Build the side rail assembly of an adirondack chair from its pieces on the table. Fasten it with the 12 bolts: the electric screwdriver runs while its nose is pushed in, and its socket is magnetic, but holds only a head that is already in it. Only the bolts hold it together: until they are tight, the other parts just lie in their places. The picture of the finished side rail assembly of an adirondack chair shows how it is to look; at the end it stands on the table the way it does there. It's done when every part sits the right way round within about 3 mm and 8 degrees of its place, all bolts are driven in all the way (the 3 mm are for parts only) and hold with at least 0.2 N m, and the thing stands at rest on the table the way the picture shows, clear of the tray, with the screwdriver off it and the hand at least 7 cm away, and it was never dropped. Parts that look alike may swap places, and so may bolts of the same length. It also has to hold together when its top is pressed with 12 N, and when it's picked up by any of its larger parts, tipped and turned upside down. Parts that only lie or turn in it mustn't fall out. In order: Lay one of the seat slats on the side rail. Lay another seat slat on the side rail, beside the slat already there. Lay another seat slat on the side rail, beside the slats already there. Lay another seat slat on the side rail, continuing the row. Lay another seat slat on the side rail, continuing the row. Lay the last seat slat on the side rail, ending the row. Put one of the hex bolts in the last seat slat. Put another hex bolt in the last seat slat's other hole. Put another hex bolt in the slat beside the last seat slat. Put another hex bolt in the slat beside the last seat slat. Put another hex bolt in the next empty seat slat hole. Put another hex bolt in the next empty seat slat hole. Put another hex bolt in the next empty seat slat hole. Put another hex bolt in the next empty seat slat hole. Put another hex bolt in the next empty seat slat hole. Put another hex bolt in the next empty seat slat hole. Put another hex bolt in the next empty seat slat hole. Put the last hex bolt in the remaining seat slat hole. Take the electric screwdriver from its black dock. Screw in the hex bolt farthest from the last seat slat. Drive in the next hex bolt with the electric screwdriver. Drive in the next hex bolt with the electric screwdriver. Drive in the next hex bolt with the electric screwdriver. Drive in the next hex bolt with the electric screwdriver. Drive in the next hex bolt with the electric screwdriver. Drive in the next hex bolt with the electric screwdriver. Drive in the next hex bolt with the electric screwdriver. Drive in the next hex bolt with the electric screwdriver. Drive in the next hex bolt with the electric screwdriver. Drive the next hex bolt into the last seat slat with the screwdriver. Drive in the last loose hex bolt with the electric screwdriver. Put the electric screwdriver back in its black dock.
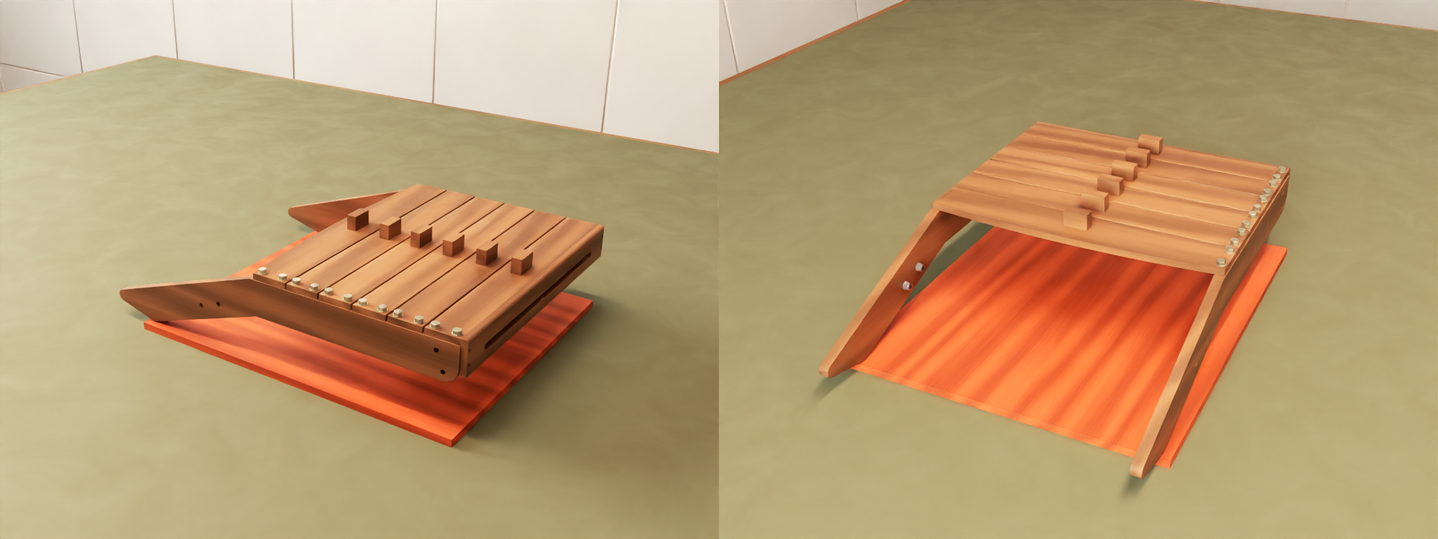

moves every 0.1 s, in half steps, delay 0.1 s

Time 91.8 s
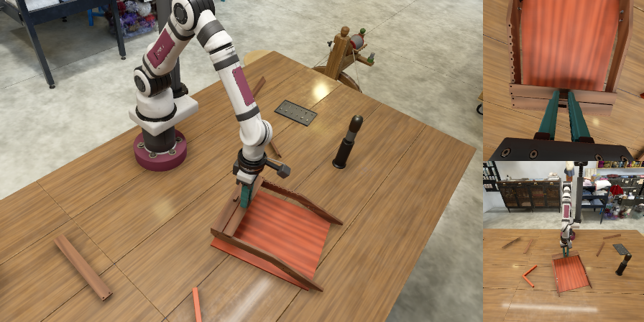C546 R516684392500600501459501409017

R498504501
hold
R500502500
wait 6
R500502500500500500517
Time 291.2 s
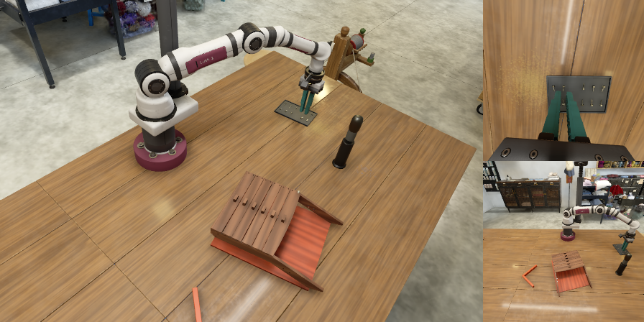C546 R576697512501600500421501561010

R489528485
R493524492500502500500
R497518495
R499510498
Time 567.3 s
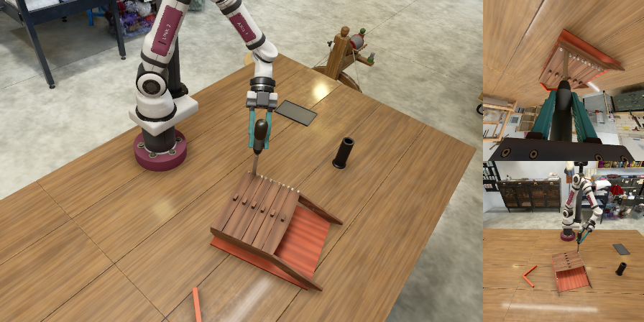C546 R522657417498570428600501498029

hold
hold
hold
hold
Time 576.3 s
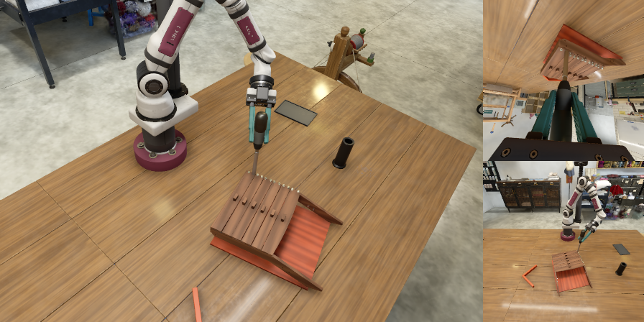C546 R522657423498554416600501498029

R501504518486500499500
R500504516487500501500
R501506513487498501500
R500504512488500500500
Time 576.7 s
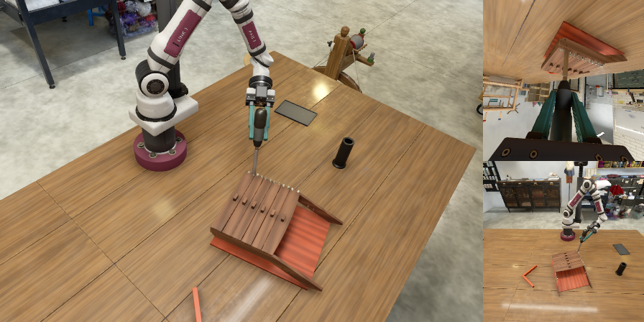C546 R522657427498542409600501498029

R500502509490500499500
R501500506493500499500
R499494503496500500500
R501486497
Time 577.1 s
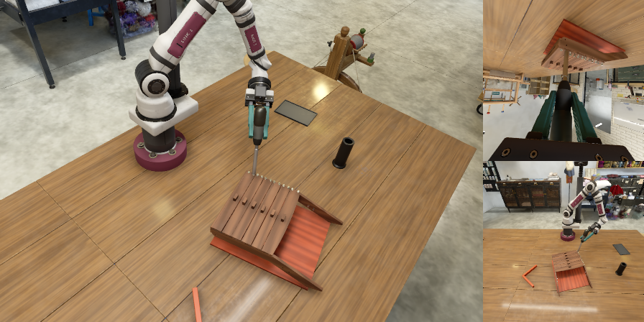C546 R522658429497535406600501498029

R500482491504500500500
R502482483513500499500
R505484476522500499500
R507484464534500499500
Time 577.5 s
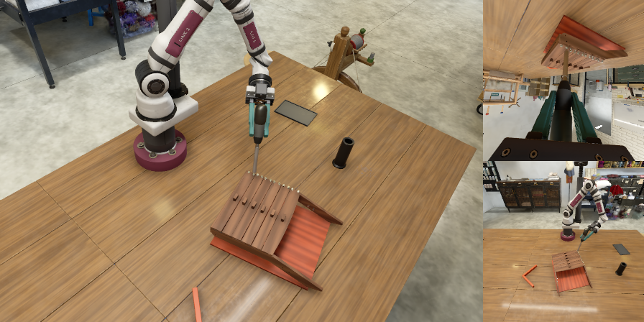C546 R522655427498539408600501498029

R510482453544500500500
R509482456541500500500
R507486468531500498500
R504492482517500497500
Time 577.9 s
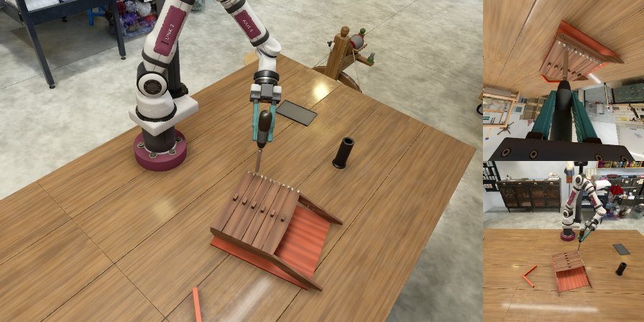C546 R524651418497564424600502498029

hold
hold
hold
hold
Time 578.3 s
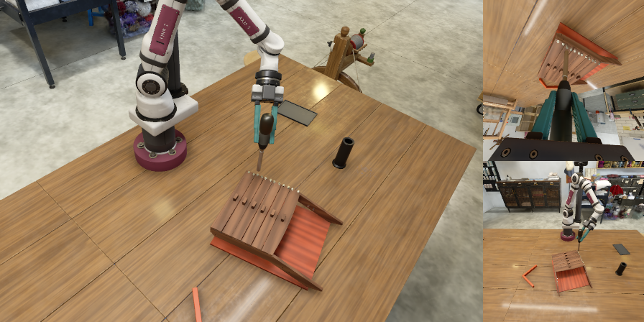C546 R524650416498570429600501498029

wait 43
R500502500
R502506499
R502508499
R500510500
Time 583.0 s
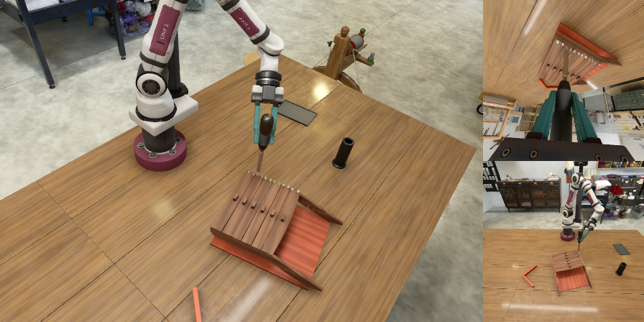C546 R524651416498570429600501498029

R500510500
R500510500
R500508500
R500506500
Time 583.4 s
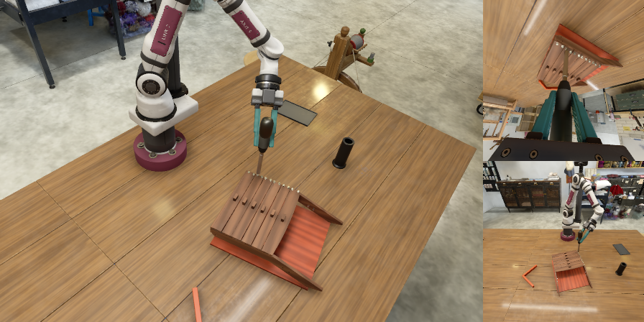C546 R524654415498570429600501498029

R498506501
R498504501
R499502503
hold
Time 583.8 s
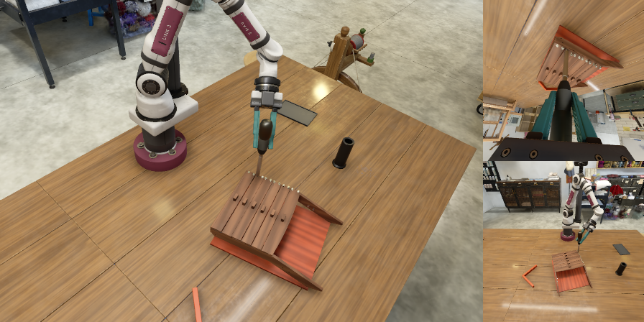C546 R524655415498570429600501498029

R500502500
R500502500
hold
R500504500
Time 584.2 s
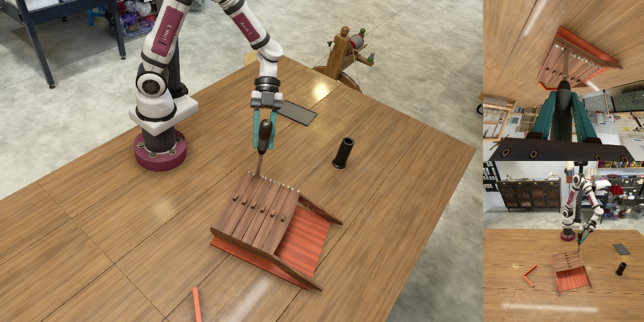C546 R524655416498570429600501498029

hold
R500504500
R500506500
hold
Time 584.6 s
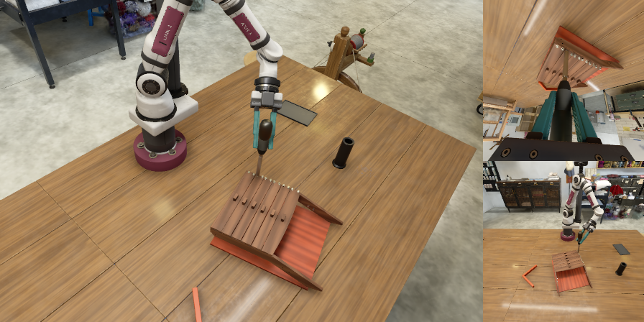C546 R524656416498570428600501498029

hold
hold
R500506500
hold
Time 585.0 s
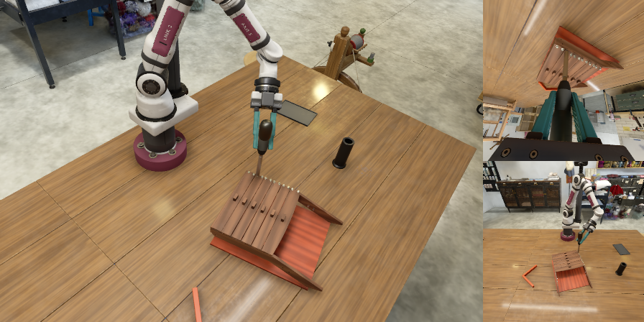C546 R524656416498570428600501498029

hold
hold
R499506498
hold
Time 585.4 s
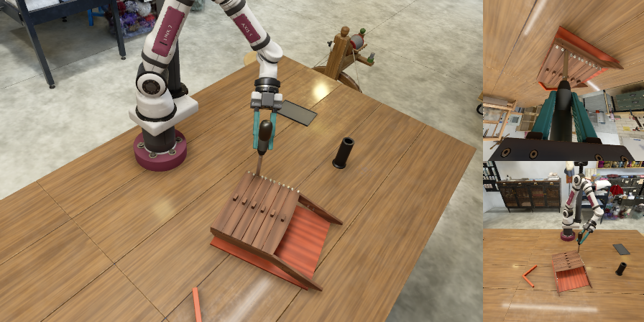C546 R524656416498569428600501498029

R500506500
hold
hold
hold
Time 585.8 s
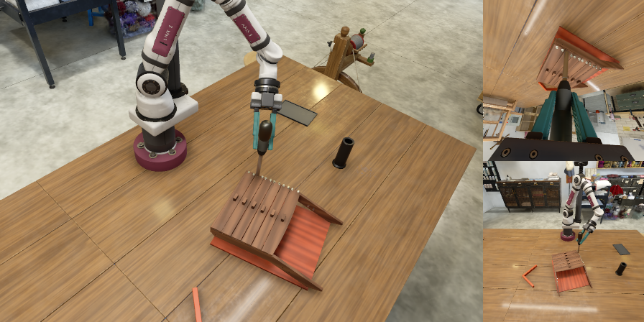C546 R524656416498569428600501498029

hold
R500506500
hold
hold
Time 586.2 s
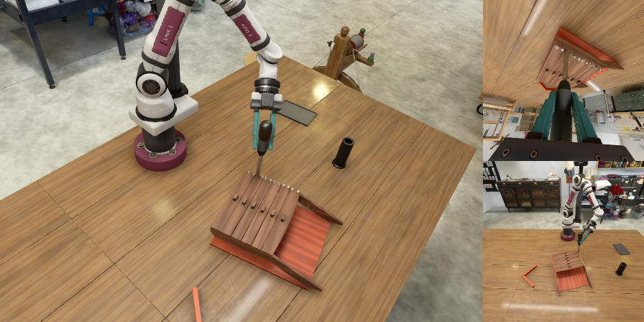C546 R524657416498569428600501498029

hold
R500506500
hold
hold
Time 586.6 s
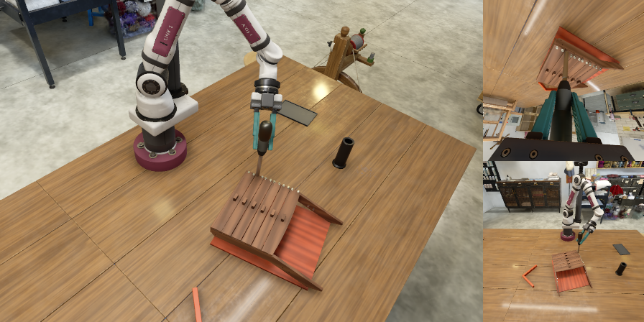C546 R524657416498569428600501498029

hold
R500506500
hold
hold
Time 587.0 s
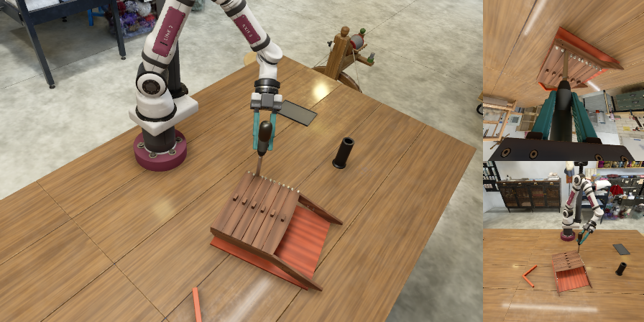C546 R524657416498569428600501498029

hold
R499506498
hold
hold
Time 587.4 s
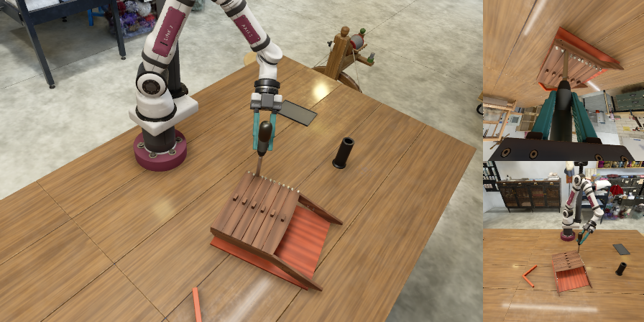C546 R524657416498569428600501498029

hold
R500506500
hold
hold
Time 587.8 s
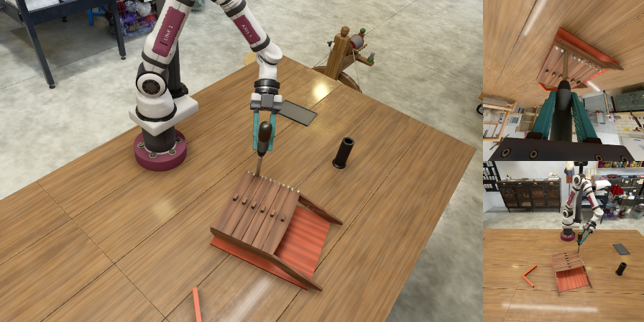C546 R524657416498570428600501498029

R498504501503502501500
R498506501
hold
hold
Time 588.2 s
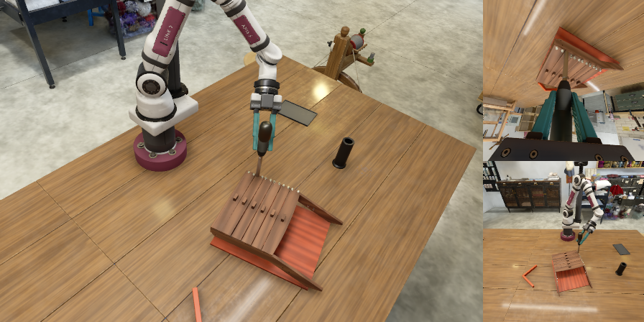C546 R524657416498569428600501498029

hold
hold
hold
hold
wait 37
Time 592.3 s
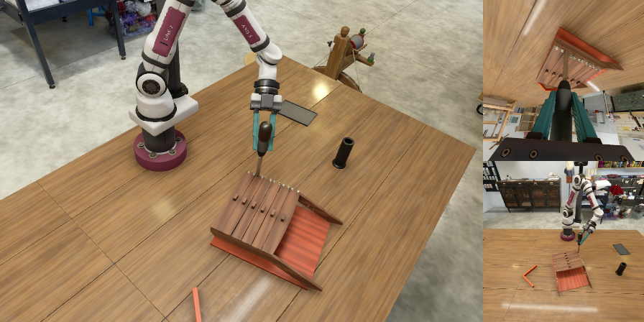C546 R524657416498569428600501498029

R500504500
R499500503501500502500
R498498505498500501500
R500498509496500500500
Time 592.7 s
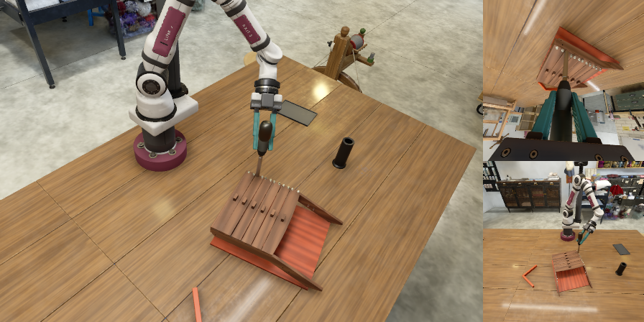C546 R524657416498569427600501498029

R500500512491500500500
R500502516488500500500
R501502518487500501500
R501502518487500501500
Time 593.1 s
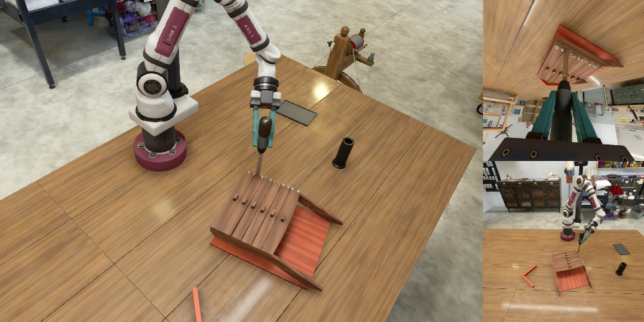C546 R524656418498563422600501498029

R499504519487500501500
R499504519484502500500
R501504518484502500500
R501506518487500501500
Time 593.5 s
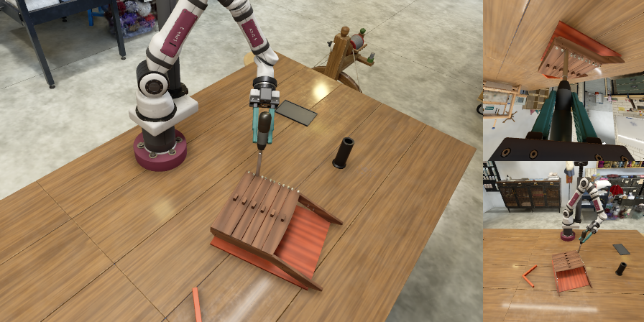C546 R524657422498552414600501498029

R500506516487498501500
R500506516487500501500
R501506513488500500500
R501504511489500501500
